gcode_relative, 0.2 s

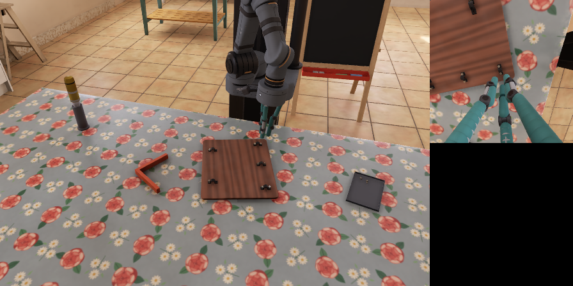R 406 132 67, 3 -8 -100, -67 -74 4, 18. Base. Camera 1396 269 766, -76 -25 -60, -31 95 -1

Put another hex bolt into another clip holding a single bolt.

M100 (base) 0.0 15.9 0.0
